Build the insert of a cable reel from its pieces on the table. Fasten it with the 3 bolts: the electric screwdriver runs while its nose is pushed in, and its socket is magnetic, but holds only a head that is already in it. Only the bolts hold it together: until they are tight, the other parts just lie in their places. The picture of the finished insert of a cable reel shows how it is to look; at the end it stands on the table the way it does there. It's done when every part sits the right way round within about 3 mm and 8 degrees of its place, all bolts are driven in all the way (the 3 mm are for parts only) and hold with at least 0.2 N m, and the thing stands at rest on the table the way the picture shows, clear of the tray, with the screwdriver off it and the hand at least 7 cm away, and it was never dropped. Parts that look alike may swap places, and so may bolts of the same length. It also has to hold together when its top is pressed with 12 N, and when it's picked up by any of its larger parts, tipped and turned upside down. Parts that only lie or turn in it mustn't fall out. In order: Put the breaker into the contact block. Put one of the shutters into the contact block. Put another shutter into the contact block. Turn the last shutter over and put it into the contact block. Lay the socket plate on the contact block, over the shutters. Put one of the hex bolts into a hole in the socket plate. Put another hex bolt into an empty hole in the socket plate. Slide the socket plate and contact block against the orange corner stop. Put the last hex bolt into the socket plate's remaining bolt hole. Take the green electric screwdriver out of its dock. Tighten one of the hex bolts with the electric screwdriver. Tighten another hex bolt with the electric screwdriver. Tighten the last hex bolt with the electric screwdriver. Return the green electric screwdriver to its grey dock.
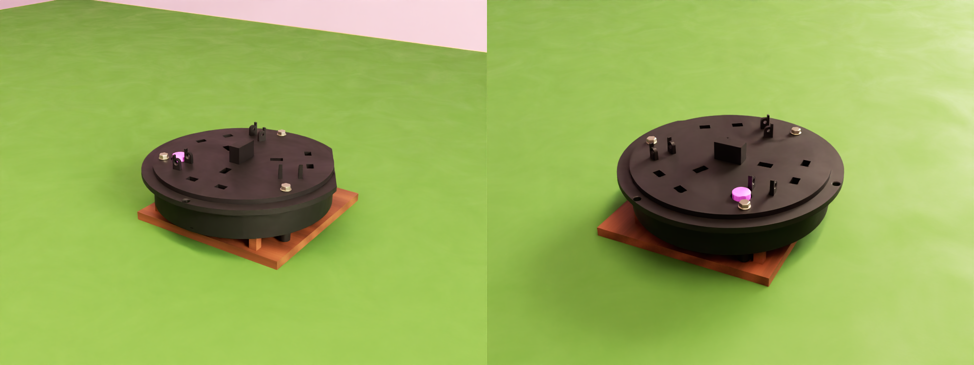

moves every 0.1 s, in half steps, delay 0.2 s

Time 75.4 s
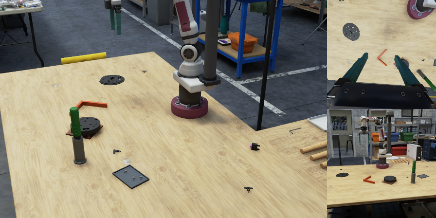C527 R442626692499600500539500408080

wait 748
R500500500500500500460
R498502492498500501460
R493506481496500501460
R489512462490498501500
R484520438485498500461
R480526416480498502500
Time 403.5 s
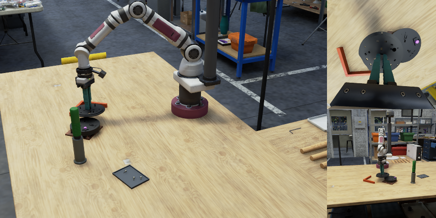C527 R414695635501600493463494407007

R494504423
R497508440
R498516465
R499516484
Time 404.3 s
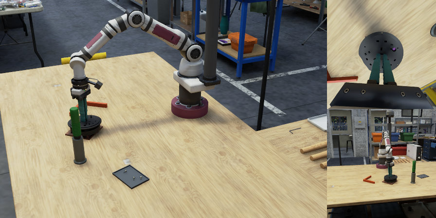C527 R413698615501600493463494407007

R499502496
R501500496
R503500495
hold
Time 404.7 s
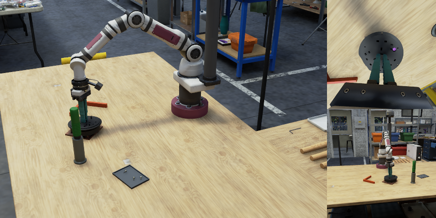C527 R413699615501600493463494407007

R503502497504500499500
R501504498506500500500
R501506498509500502500
R499504498507500502500
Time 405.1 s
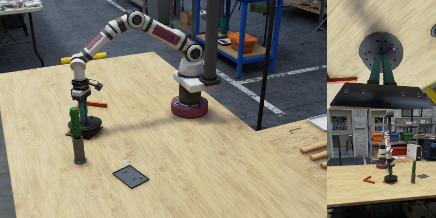C527 R413699615500600494463495407007

R500504500
R498502501502500499500
hold
hold
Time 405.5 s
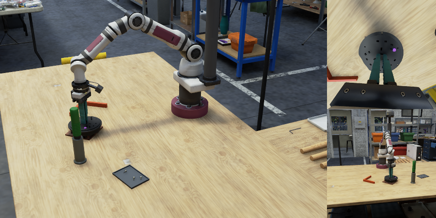C527 R413700614499600499463499407007

R500500500
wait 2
R500500500500500500514
R500500500500500500512
hold
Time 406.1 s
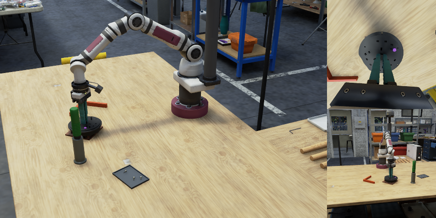C527 R413700614500600500463500407007

hold
hold
R500496500
R500488500
R500480500
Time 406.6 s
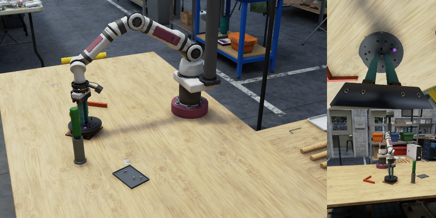C527 R413700614500600500463500407019

R500476500
R500476500
R500482500
R500490500
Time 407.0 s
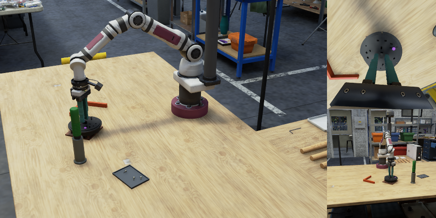C527 R413697614500600500463500407019

hold
hold
hold
hold
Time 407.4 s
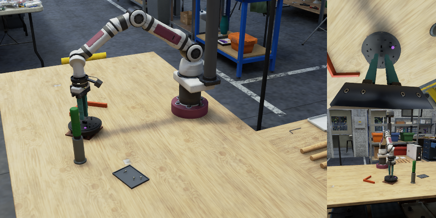C527 R413694614500600500463500407019

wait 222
R502500499500500500495
R509500493500498500500
R518498489500494500500
R535498477500486500500
R556496463500478500500
R571498448500472500500
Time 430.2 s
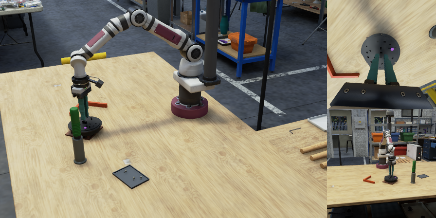C527 R415694613500600500464500407014

R578498440500466500500
R579502434500464500500
R575504428499462498500
R568508424499462498500
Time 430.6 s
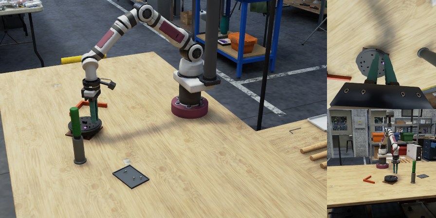C527 R428694604499600500483500401014

R565508421499460498500
R560510418499460498500
R555512416499462498500
R551514410498462499500
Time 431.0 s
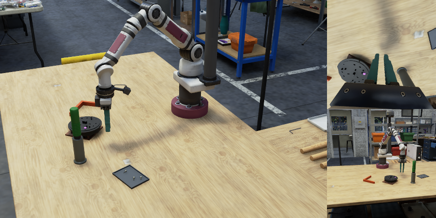C527 R442695588499600500510500401014

R550512407498462499500
R545512404498462501500
R542514399498464501500
R534516401498466499500
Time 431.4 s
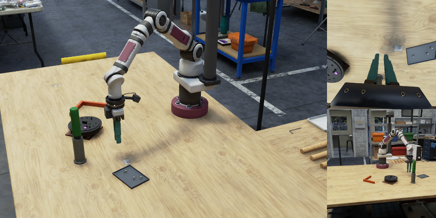C527 R452697573499600500534500406014

R527516407498470499500
R520518426498476501500
R515520444498482501500
R510518464
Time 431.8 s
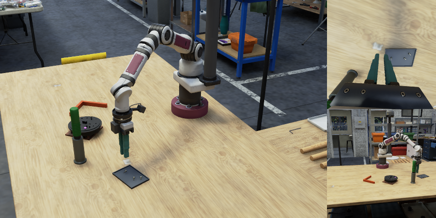C527 R461700550499600501558501419014

R505516480498496499500
R500510492
R499504496498498501500
hold
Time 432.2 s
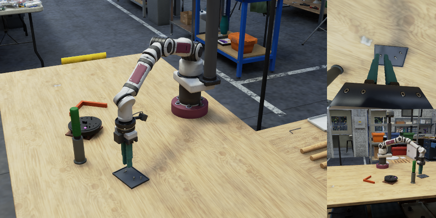C527 R463704542499600500565501424014

hold
hold
hold
hold
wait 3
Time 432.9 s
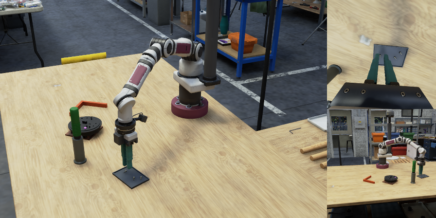C527 R463704542499600500565500424014

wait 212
R500500500500500500497
R498504501500496500500
R499510502500490500500
R497518503500484500500
R497522505500482500500
R497522503500486500500
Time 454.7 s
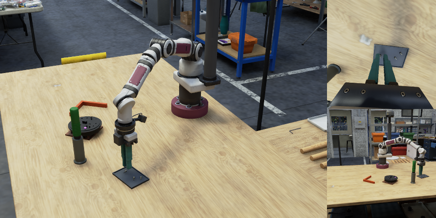C527 R463705542499600500568500426011

R498518501500492500500
R498512501500496500500
hold
R500502500
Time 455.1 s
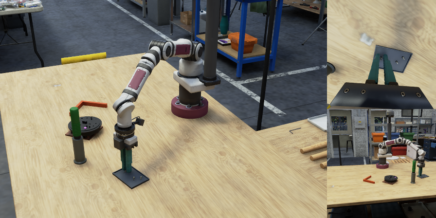C527 R462709542499600500574500433011

R500502500498500501489
hold
R500502500500500500500
hold
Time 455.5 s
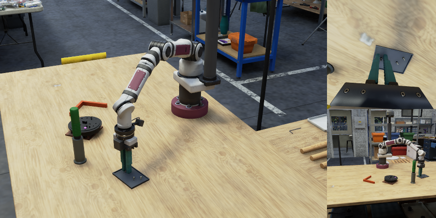C527 R462710542499600499575500434011

hold
hold
hold
hold
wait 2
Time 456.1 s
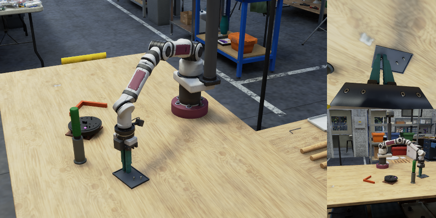C527 R462710542499600499575500434006

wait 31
R500496500
R498488501
R499474502
R497458505502498501500
R494450514506494500500
R489448528513488501500
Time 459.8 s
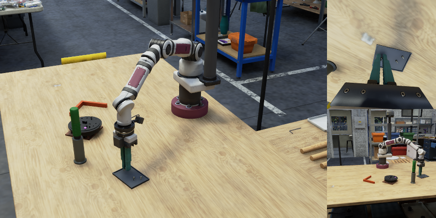C527 R462708543499600499575500434006

R484456544519482501500
R479464556523476500500
R474476562525472501500
R472482562528470502500
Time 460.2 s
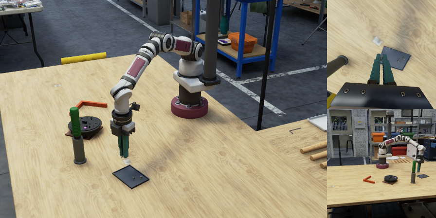C527 R459697549498600508581506442006

R471486565530470502500
R471488567530470502500
R471488567530472502500
R471488567530470502500
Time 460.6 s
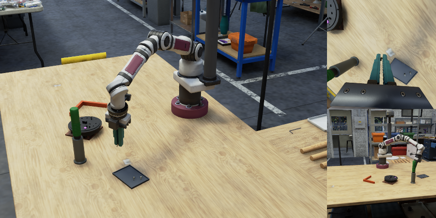C527 R454693562494597525591516463006

R473488566527470500500
R471490565528470502500
R470490563528470502500
R469492565530470502500
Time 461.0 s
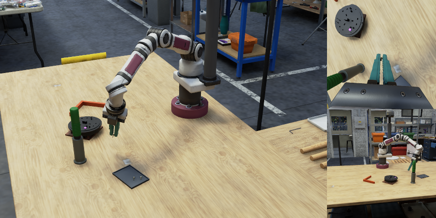C527 R448690575486590540597521486006

R468492563530470502500
R468494563530470502500
R466494562528470502500
R468494561528472502500
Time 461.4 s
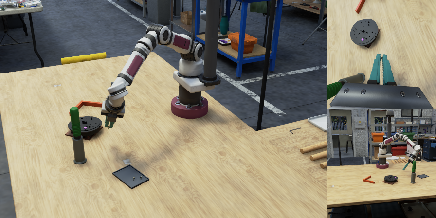C527 R441689588475581553597523511006

R468496561528470502500
R470498561528470502500
R469500559527470500500
R469502559527470500500
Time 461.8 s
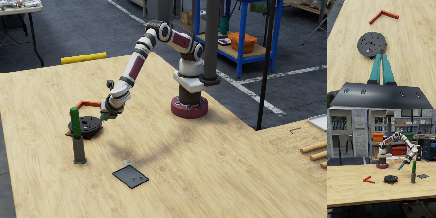C527 R435688601461569561591520535006

R469504559528470502500
R469506559528470502500
R470510556525472501500
R473516551523474502500
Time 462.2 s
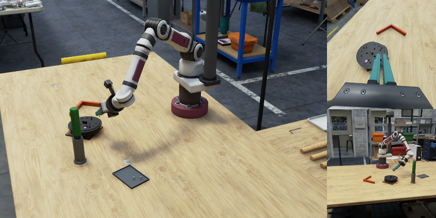C527 R428688613448557563581512557006

R478524540519480501500
R484528530515486500500
R490526517508490500500
R498522507
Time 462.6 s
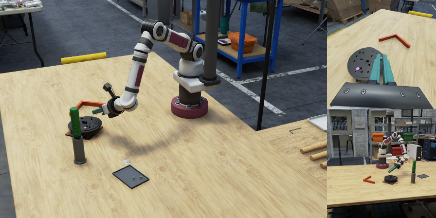C527 R423692622437547562571502570006

R501514502
R500506500500500500500
hold
hold
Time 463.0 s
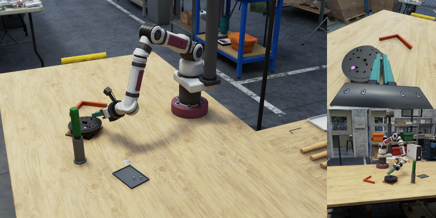C527 R423696624435546561569501573006

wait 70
R499504502
R499508504
R499508504
R501508504
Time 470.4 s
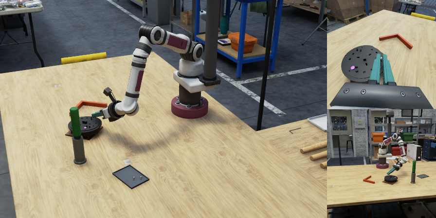C527 R422696624435546561569501573006

R501506504
R499504502501500502500
hold
R498502501502500501500
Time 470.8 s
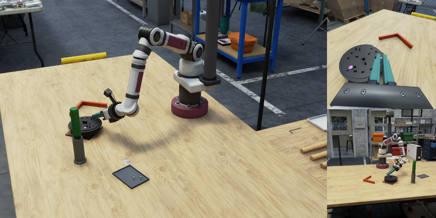C527 R422698625435546561569501573006

R498502501505500503500
R500500500506500507500
R502500499509500510500
R502500499509500510500
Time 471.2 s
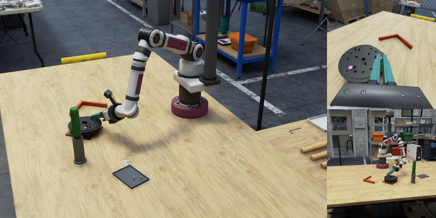C527 R422698625434543562569500573006

R502500499509500510500
R502500499509500510500
R502500499509500510500
R502502499509500508500
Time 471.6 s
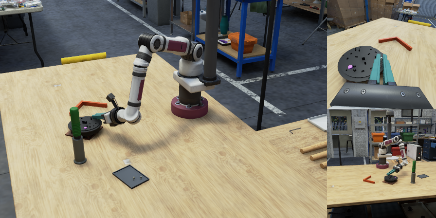C527 R422698625431534564569501573006

R502500499506500507500
R500500500504500505500
R500500500
hold
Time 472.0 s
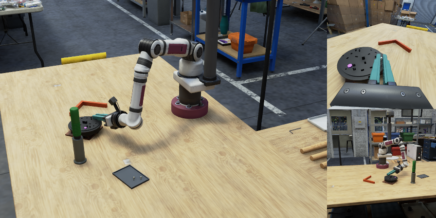C527 R423698625430527566569501573006

hold
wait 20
R500500500502500499515
R500500500502500499506
hold
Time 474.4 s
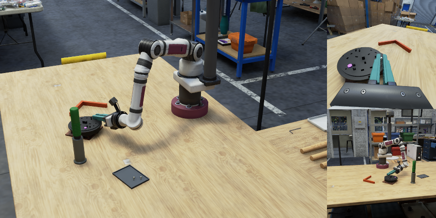C527 R423698625430526566569501573006

hold
hold
hold
R501498498
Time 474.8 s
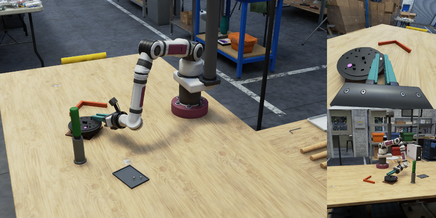C527 R423699625430526566569500573012

R503492497
R505484496
R509476493
R509474493
R507478494
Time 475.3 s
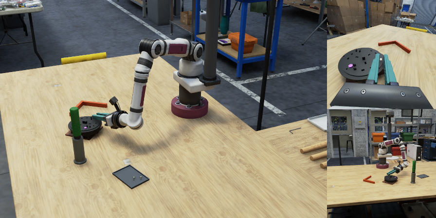C527 R423697624430526566569500573012

R503484495
hold
hold
hold
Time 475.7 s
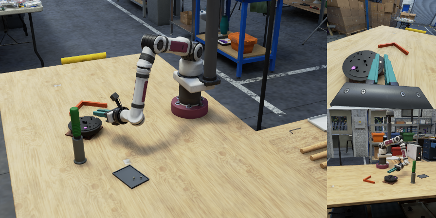C527 R425692623430526566569500573012

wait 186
R501500498498500501505
R505498490496502499500
R512496476491506496500
R520494461483510492500
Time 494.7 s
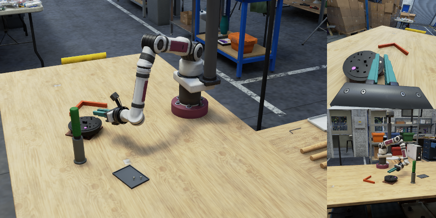C527 R425692623430526566569501573012

R529494448476514490497
R535494434469516488500
R537496425467518487500
R539498420467520487500
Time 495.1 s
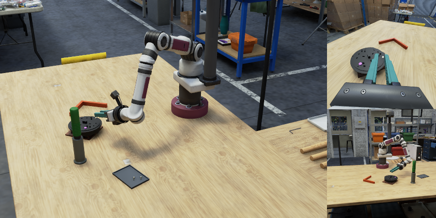C527 R428691617434534567572504569017

R539500420467520487500
R539504418466518485500
R538506416465518485500
R540506416465520487500
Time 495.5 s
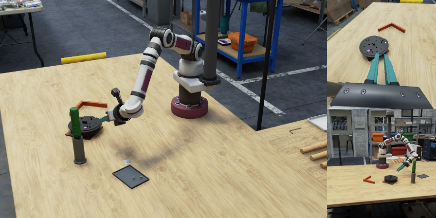C527 R437690599448556564582513555014

R542506415467520487500
R545508416466520485500
R545510416465520485500
R545512416465518485500
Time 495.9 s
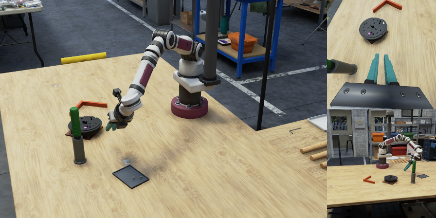C527 R445691582463575555590516540014

R542512415465518487500
R540512416465520487500
R538516416465520485500
R540518416465520485500
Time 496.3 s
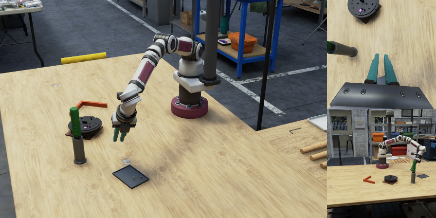C527 R454693565477589539596514524014

R541522418465518485500
R539524418465518487500
R534526424469518488500
R527528436474514489500
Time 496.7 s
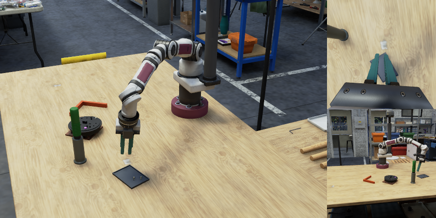C527 R463696548490598519599508507014

R520528453479510492500
R511524472488506495500
R506516486493504498500
hold
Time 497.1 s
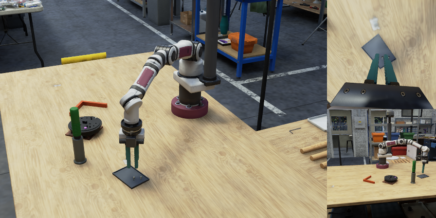C527 R469702535499600502600502497014

R499502498
hold
hold
hold
